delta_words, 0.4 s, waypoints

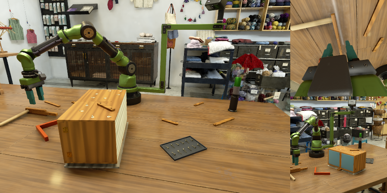R -554 315 845, 1 100 4, 26 -4 96, 44. Camera 400, 0 33 95, 100 -1 0

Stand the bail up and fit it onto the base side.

R right 4 down 62 close 20
